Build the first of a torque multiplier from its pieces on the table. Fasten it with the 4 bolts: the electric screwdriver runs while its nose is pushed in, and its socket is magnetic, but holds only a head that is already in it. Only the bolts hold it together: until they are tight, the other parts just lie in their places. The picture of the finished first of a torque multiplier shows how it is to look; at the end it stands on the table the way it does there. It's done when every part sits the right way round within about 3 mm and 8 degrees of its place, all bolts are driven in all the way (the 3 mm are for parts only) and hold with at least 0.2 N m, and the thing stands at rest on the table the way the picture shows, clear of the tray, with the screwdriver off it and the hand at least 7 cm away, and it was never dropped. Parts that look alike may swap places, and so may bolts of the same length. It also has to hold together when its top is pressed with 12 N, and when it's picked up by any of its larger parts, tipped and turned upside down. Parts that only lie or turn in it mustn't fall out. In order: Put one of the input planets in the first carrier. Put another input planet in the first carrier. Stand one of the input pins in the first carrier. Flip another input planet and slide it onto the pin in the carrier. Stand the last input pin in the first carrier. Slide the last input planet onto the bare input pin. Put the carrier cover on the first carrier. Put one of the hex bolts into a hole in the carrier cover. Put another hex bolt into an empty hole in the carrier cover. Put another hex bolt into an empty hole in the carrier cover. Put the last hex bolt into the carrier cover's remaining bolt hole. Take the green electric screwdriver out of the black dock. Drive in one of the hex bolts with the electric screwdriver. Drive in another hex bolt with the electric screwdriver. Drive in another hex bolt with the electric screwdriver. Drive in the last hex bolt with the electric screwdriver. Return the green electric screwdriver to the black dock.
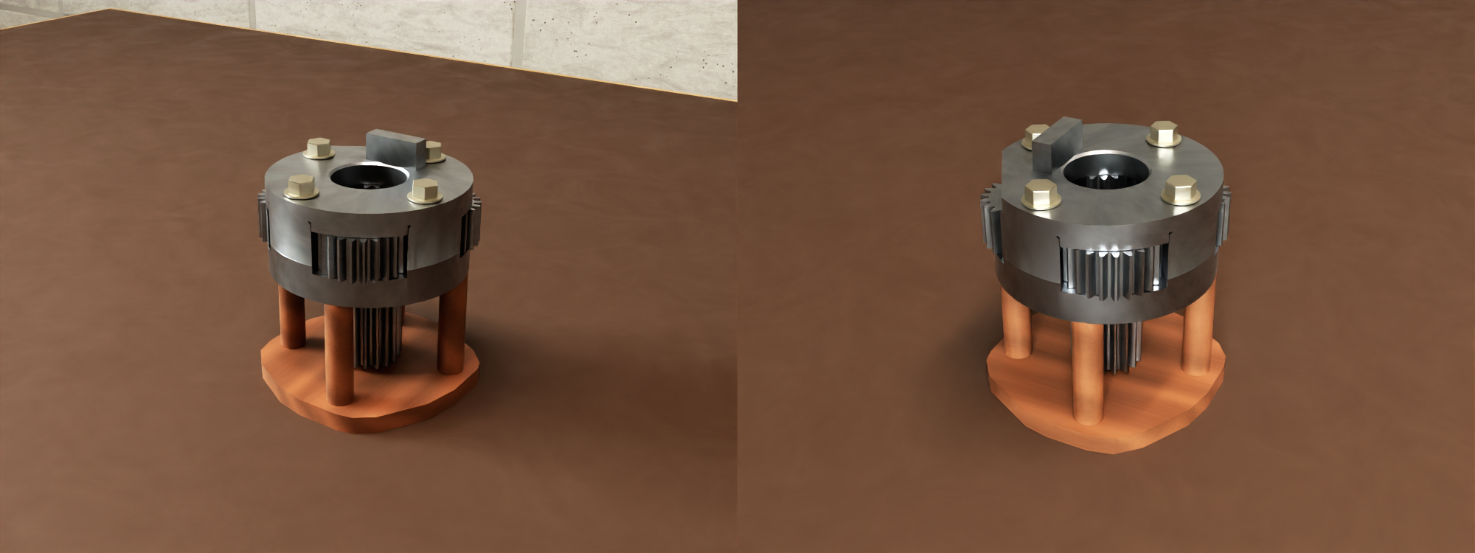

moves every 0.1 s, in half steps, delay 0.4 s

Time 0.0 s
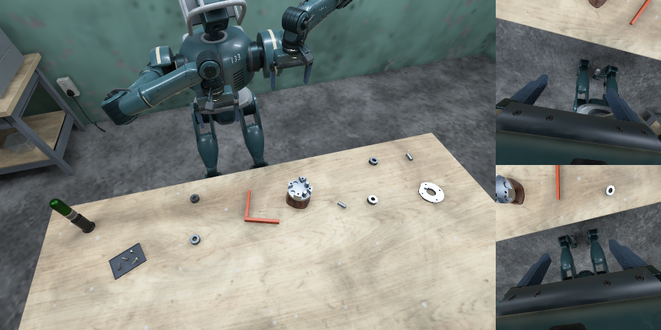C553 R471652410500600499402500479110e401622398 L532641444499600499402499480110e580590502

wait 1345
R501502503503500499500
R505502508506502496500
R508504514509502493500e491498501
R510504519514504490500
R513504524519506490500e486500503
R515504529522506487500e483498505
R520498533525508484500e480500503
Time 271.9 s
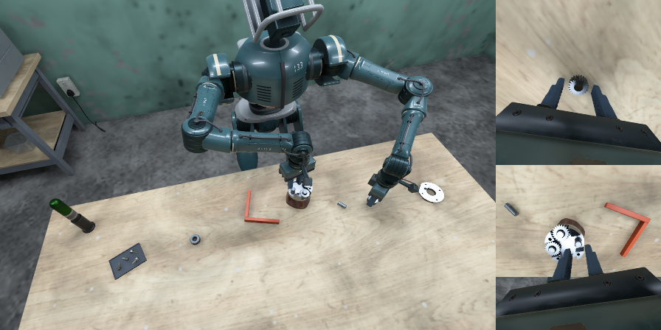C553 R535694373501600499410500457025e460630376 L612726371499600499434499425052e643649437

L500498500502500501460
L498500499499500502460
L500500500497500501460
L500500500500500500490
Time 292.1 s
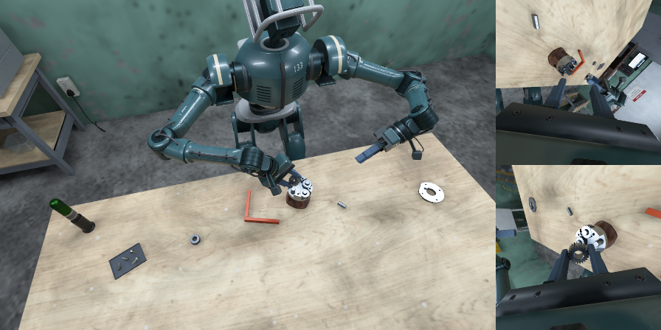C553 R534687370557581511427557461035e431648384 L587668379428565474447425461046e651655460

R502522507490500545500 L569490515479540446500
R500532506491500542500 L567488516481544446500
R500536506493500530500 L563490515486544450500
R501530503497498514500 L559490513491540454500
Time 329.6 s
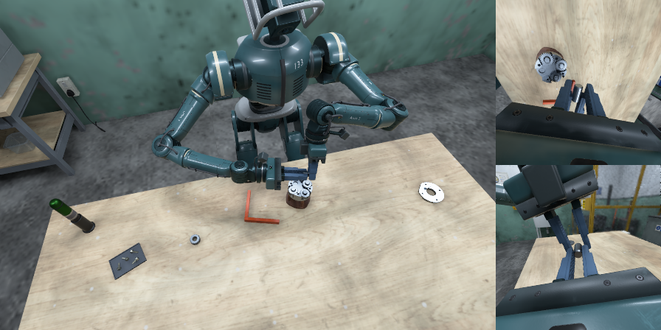C553 R543672367600500494494478403015e419673402 L545674366497593465493464407029e613650410

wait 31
R493500502 L501490503
R480500501 L502478507
R462502505498500506500 L508458518501506498500e515460501
R443506509497500514500 L522440527499514496500e534422512
R454510515497498526500e458438510 L549446529500532489500e560416535
R480520518496496541500e479424482 L576472526502550484500e576446553
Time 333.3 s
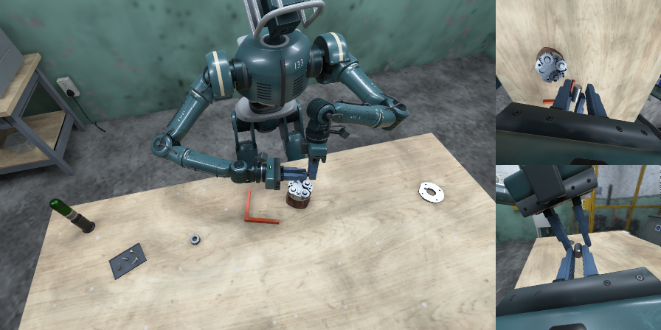C553 R541672367600500494494478403015e418673404 L545672367498593465493464407029e613649410

R501526515497498548500e499420461 L592496521504560482500
R510522514497498550500 L594502517502562482500
R512524515496496552500 L590504516501562481500
R510522512495496549500 L590502516501564481500
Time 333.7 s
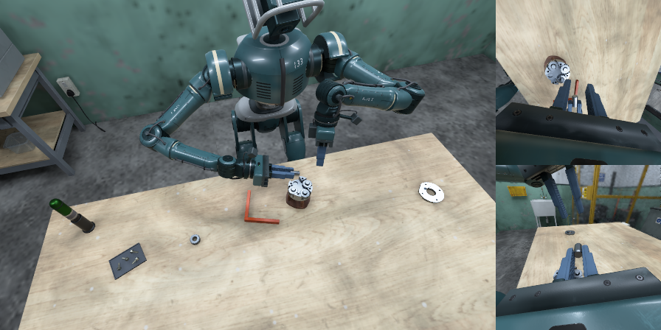C553 R532675371598520495500474403015e410661405 L556662373497594465468466411029e625634417

R510524512495496549500 L590502516502564482500
R512524515497496550500 L590502516500564483500
R510520514497496550500 L592504517500564483500
R509518516497494550500 L591504519500564483500
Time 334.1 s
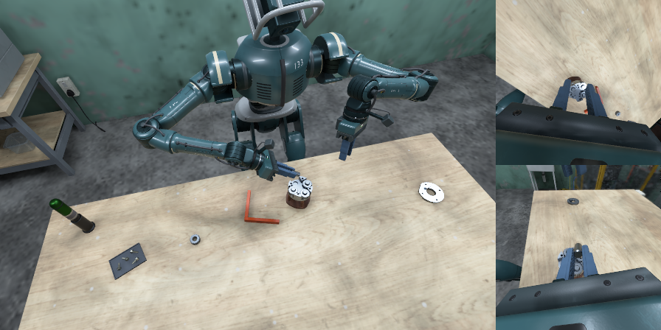C553 R534680374583555496513473405015e416647394 L576663377494595468426474437029e640636432

R507516515499492549500 L589504518499564485500e530498570
R507518515499492549500 L590502516499564485500
R506516517499492549500 L588502515497560484500
R506516517501492549500 L580502514497556486500
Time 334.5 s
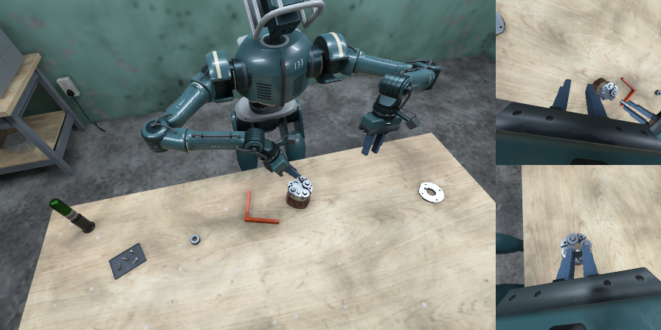C553 R537685377557582496526478406015e431639384 L597663382491596472403485480029e649638448

R507524515502492546500 L560502511499544491500
R506534513502492541500 L538502507500530494500
R503534510501494526500e559496496 L518500502499516496500
R501530504500498511500 L506500500
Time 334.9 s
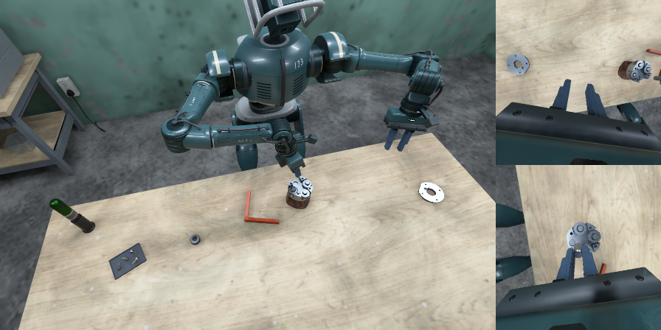C553 R538689381522597499538490408015e451631377 L616664386489596475403496526029e653638461

R499520502
R500508500500500500500
hold
hold
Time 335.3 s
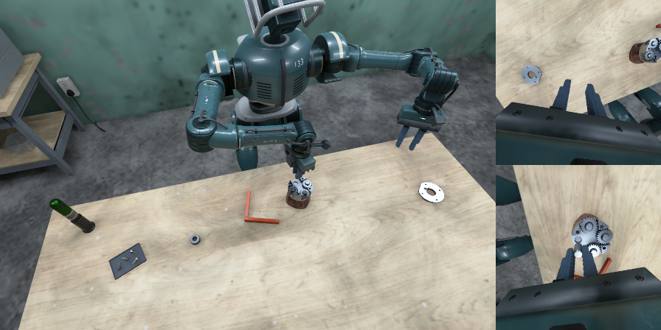C553 R539696383501600501543500410015e465630376 L622664387489596476408499540029e654637464

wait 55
R500504500
R500508500
R500510500
R500510500
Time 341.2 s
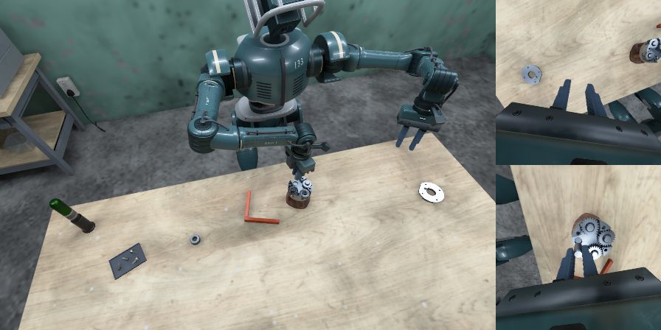C553 R539698383501600501543500410015e465631376 L622664387489597476408499539029e654637464

R500512500
R500512500
R500510500
R500510500
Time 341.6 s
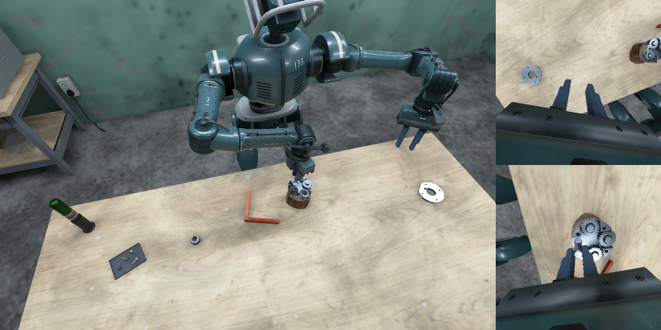C553 R539700383501600501543500410015e465632376 L622664387489597476408499539029e654637464

R500510500499502502500
R500510500
R500510500500500500500
R500510500
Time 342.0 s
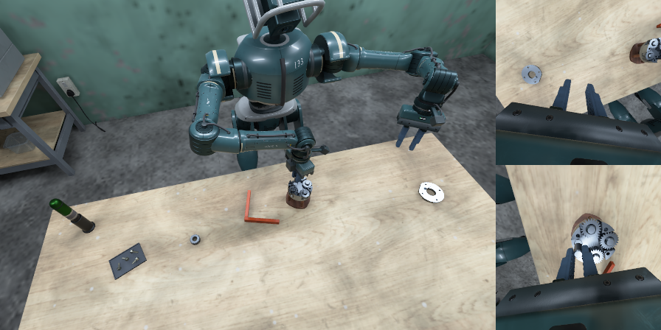C553 R539702383501600501543500410015e465634375 L622664387489597476408499539029e654637464

R500512500
R500512500
R500510500
R500512500
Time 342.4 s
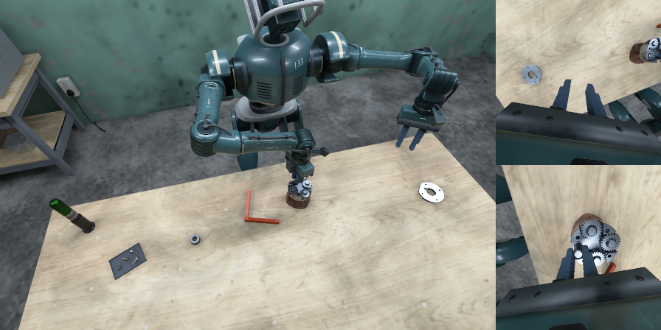C553 R539704383501600500542500409015e466635375 L622664387489597476408499539029e654637464

hold
hold
L500500500
hold
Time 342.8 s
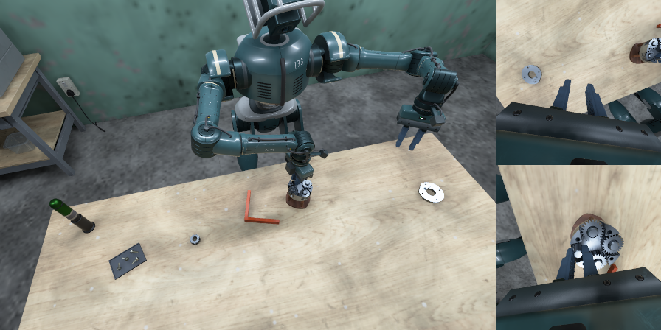C553 R539707383500600500542500409015e466636375 L622664387489597476408499539029e654637464

hold
R500502500500500500515
R500500500500500500510
R502498501
R500496500
R500498500
hold
